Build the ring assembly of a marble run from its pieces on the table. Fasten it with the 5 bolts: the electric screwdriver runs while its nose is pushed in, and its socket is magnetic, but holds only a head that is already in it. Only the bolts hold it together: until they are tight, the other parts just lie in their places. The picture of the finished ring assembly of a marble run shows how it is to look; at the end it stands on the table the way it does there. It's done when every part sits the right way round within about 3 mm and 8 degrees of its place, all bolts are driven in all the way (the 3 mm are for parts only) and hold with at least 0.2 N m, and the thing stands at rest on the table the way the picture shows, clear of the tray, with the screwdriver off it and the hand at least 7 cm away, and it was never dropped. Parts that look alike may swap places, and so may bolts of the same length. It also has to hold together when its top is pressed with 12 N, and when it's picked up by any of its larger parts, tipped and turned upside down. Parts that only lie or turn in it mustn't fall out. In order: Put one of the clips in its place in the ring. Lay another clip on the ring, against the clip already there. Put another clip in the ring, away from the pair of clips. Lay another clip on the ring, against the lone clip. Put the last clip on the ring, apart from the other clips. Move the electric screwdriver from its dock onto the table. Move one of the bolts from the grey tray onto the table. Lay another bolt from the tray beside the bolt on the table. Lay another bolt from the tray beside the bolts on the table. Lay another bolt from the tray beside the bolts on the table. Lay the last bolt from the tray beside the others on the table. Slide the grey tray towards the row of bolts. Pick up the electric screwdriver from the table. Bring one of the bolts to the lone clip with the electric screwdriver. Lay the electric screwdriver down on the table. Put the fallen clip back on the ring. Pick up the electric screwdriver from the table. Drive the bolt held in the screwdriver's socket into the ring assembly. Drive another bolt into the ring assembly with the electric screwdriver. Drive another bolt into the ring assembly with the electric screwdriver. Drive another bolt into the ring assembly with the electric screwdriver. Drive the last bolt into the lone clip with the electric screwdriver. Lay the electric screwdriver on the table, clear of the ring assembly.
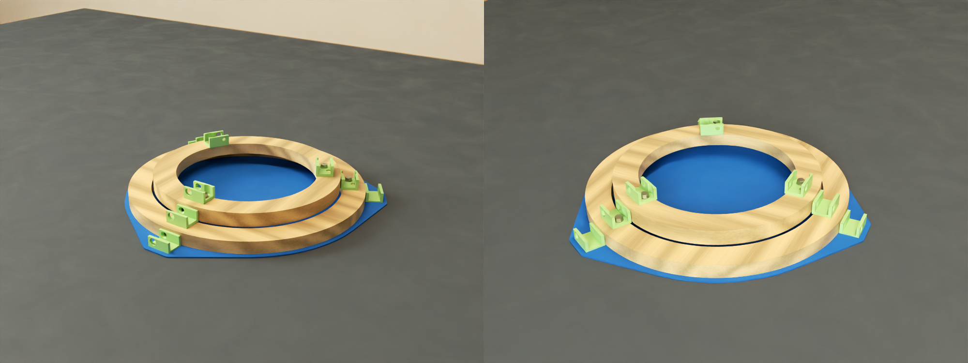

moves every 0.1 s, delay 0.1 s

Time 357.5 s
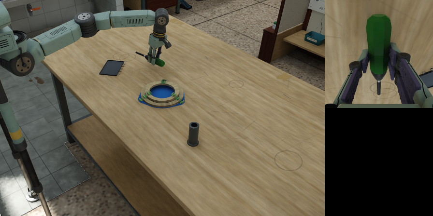C539 R486721622483599502436491424033e407667607

R490494470478481499500
R490495471478481498500
R491497472479483497500
R492500475481486497500
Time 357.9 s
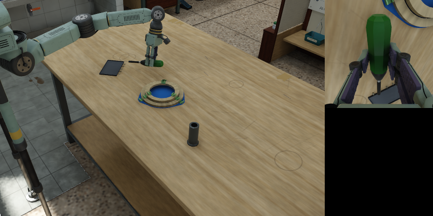C539 R482719610489595469457468416033e399672615

R493503482485490497500
R494505488490493498500
R496505494
R498503498
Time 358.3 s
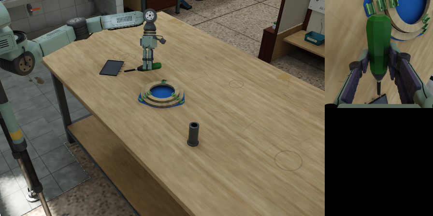C539 R480721603498588452466454418033e392678620

R499501500499500500500
hold
hold
hold
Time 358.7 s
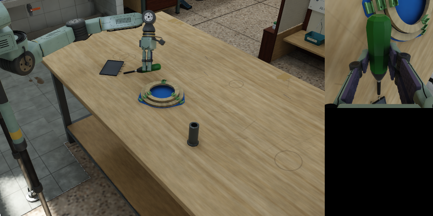C539 R479722603498587451467453418033e391679621

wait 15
R498499500
R497500500
R494501501
R492503502
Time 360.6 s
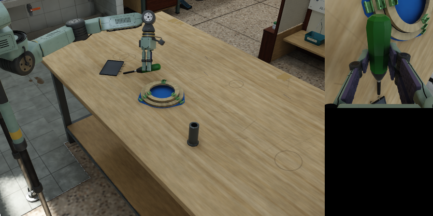C539 R479722603498587451466454418033e390679621

R491503502
R493502501500500500500
R495501502
R497500502
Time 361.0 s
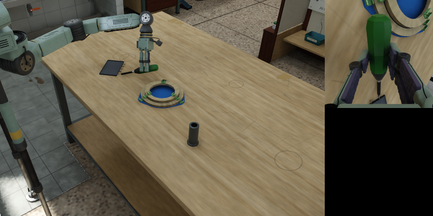C539 R476723603498587451466454418033e387680623

hold
hold
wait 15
R499499501
hold
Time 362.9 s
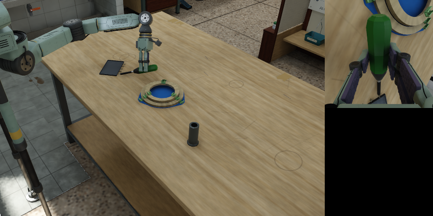C539 R475723604498587451467454418033e387680623

R498499501
R498499500
R497499500
R497499500
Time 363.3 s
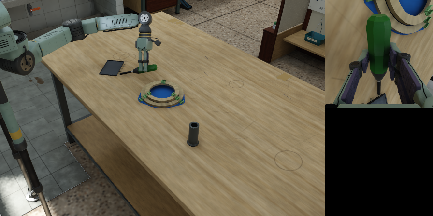C539 R474723604498587452467454418033e386680624

R496499501
R496499501
hold
R497500501
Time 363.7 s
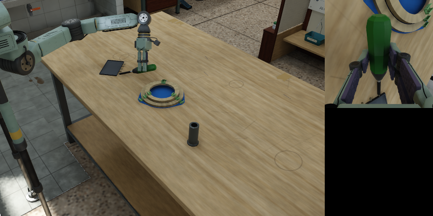C539 R473723604498587451466454418033e385680624

hold
hold
hold
hold
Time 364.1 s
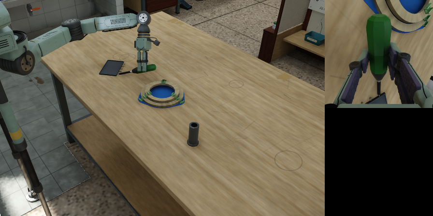C539 R473723604498587451467454418033e385680624

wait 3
R499499501
R501499500
R503498500
R508496498
R511495497
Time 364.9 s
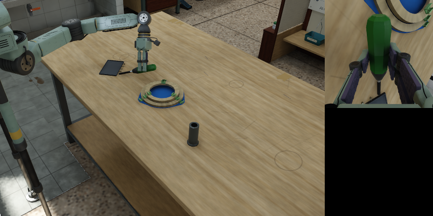C539 R474723604498587451467454418033e386680624

R513495496
R512495497
R508496498
R504497498
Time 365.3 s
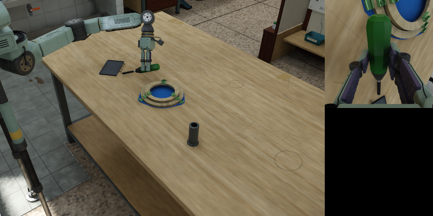C539 R479722603498587451467453418033e391679621

hold
hold
hold
hold
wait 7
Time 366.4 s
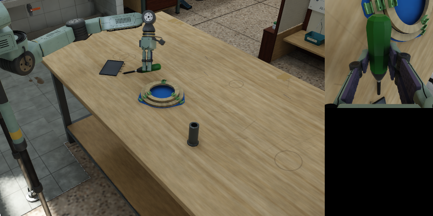C539 R479721602498587451467454418033e391679621

hold
hold
hold
hold
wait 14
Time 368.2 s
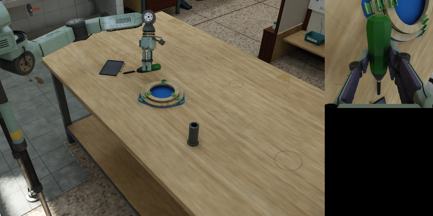C539 R479721602498587451467454418033e391679621

hold
hold
hold
hold
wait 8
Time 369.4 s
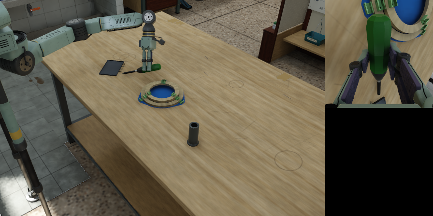C539 R479721602498587451467454418033e391679621

hold
hold
hold
hold
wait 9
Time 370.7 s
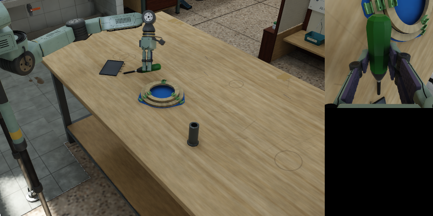C539 R479721602498587451467454418033e391679621

hold
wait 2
R500496500
R500493500500499499500
R501487496501497496500
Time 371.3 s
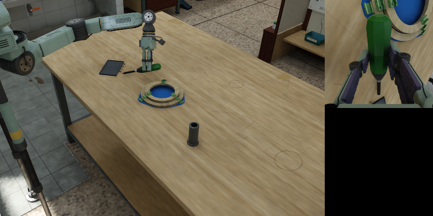C539 R480720602499587451467454418033e391678621

R501482491501495493500
R501477484501491488500
R500475480502488484500e462504519
R499474478503486482500
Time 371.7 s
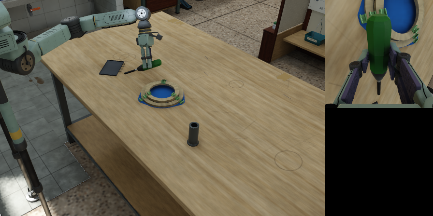C539 R480712597518588455470461413033e380678626

R500474476503485481500
R499476476503485481500
R498478477504485481500
R498479478505484482500
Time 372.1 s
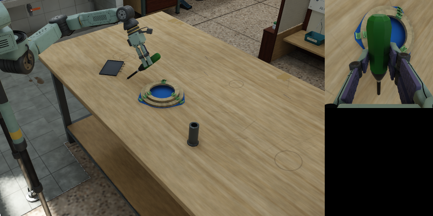C539 R480703587550580468481474405033e365677632

R499480478506484483500
R500479477506484483500
R499478477507484483500e496486500
R498479477507483483500
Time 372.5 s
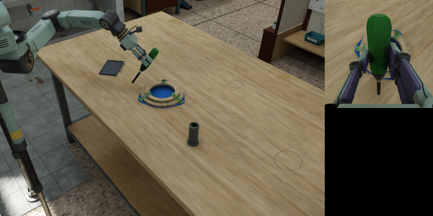C539 R480695578573567489499485401033e360671633

R498481479507483484500
R499484479508483484500
R499489479508483485500
R499494478509482485500
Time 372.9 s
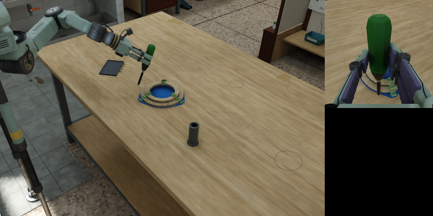C539 R479689569586549515520494402033e369667630

R499497478509482485500
R499498479509483486500e556489472
R499499482508484487500e552478467
R500499487506488491500e540474469
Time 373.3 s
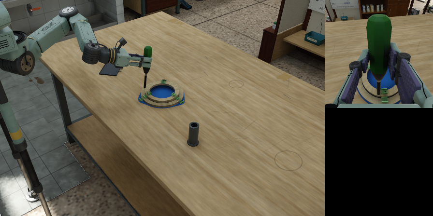C539 R479688561587528540542499409033e390662619

R500499491504491494500e528479475
R500499497502495497500
R500500499
hold
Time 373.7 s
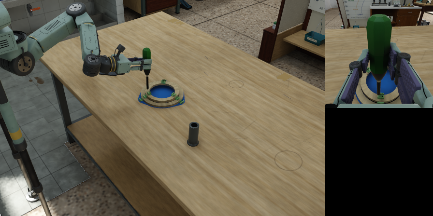C539 R479688558585521548549499413033e398657613

hold
hold
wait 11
R500499499e501496498
R501500498e502491496
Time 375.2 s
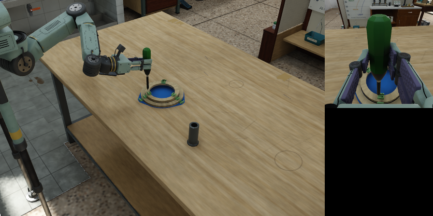C539 R479688558585521548549499413033e398657613

R503501496e504489493
R504504494e506490491
R504506495
R503506496
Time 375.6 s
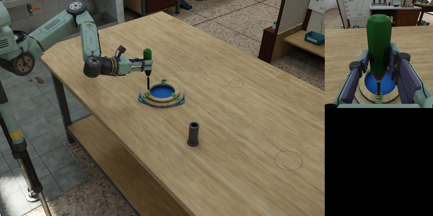C539 R480689556585521548549499413033e400653610

R501506499e504500497
R499505499
hold
R499501499
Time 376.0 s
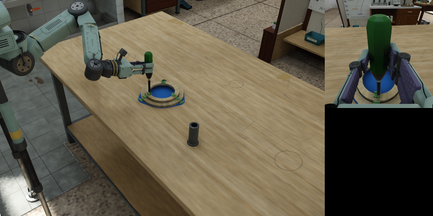C539 R480692556585521548549499413033e401654609

R499500500
hold
hold
hold
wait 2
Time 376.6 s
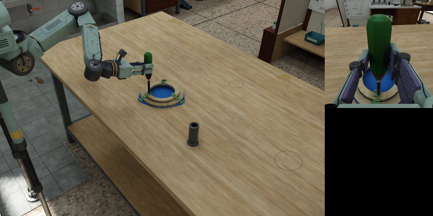C539 R480692556585521548549499413033e401654609

hold
hold
R500500500
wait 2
R499500500500500499500
hold
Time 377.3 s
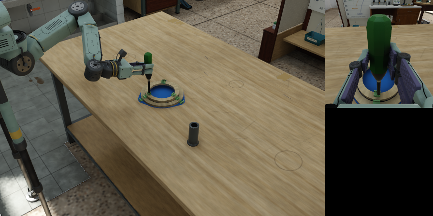C539 R480692556585521548549499413033e401654609

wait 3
R501500500
R502500500
hold
R500500500
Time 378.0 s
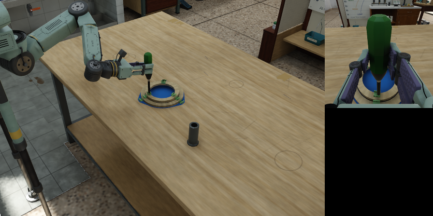C539 R480692556585521548549499413033e401654609

hold
R499500500
hold
R500499499
hold
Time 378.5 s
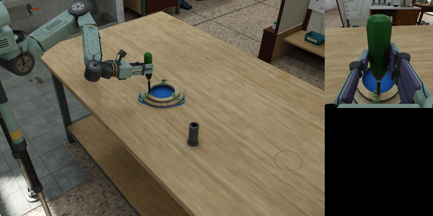C539 R480692556586520548549499413033e401654609

R501500499
hold
R501500500
R501500501
hold
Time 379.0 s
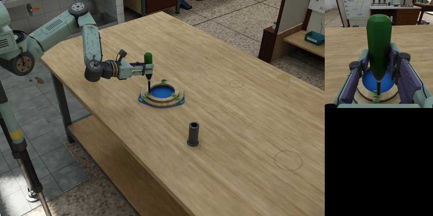C539 R480692556585521548549499413033e402654609

R499500502
hold
R498499500
R498499499
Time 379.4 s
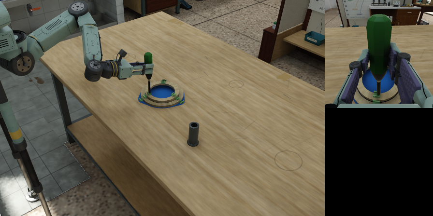C539 R480692556586520548549499413033e401654609

R499499498
R500500498
R501500498
R501500499
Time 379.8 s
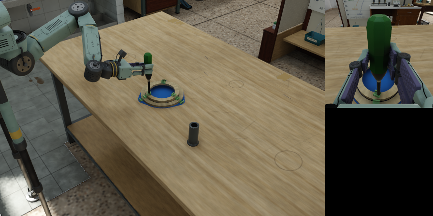C539 R480693555585521548549499413033e402654609

R502500500
R502501501
R501501502
hold
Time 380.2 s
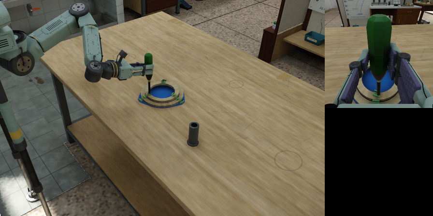C539 R481693556585521548549500413033e402655609

R499500500
R498500499
hold
hold
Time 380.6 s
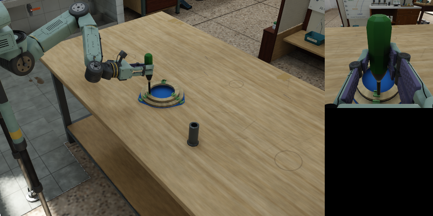C539 R480693556585520548549499413033e402655609

hold
hold
Re500555513
hold
R500502502
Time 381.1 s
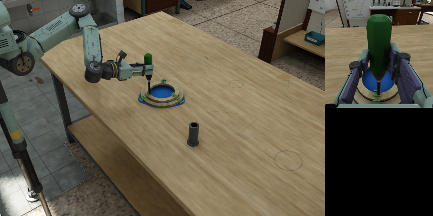C539 R480693555585521548549499413033e402669612

R500501500
R500503500
hold
R500503501
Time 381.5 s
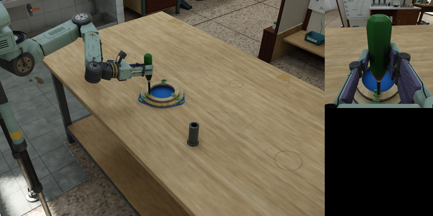C539 R480694556586520548549499413033e402669612

R500503500
hold
R501504500
hold
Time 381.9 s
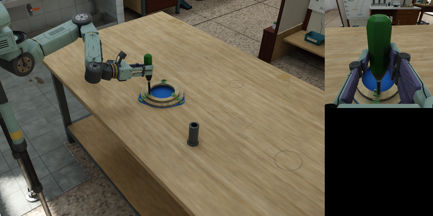C539 R480694556586520548549499413033e402669612

hold
hold
R500504501
hold
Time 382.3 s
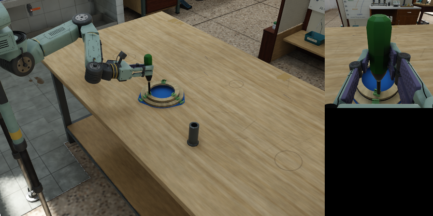C539 R480694555586520548549499413033e402669612

hold
R501503501
hold
R501504501
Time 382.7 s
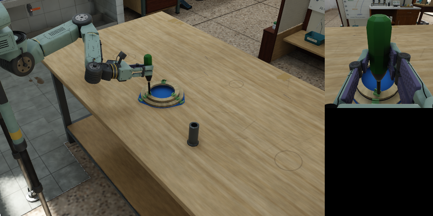C539 R480694555586520548549498413033e402669612

hold
hold
hold
hold
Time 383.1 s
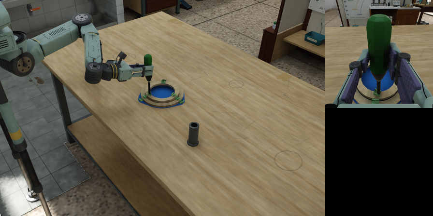C539 R480694555586520548549498413033e402670612

hold
hold
hold
hold
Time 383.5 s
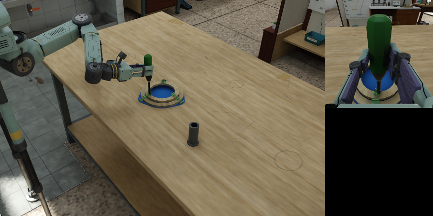C539 R480694555586520548549498413033e402670612

R501505501
hold
R500504501
hold
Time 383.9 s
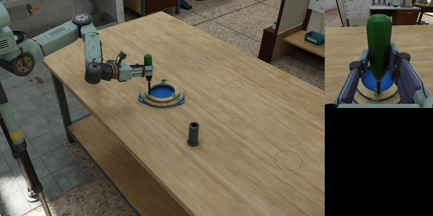C539 R480694555586520548549498413033e402670612

hold
R501504501
hold
hold
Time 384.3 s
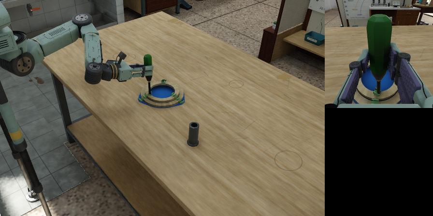C539 R480694555586520547549498413033e402670612

hold
hold
hold
hold
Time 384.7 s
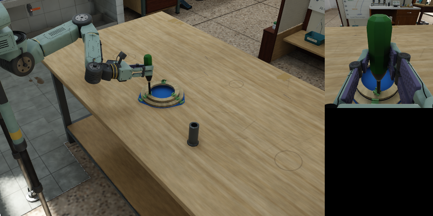C539 R480694555586520547549498413033e402670612

R500505501
hold
hold
hold
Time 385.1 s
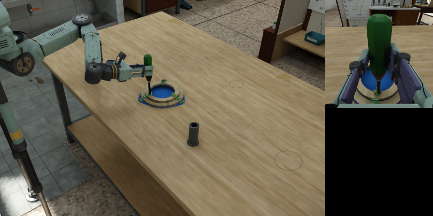C539 R480694555586520547549498413033e402670612

hold
hold
R501505502e500490498
hold
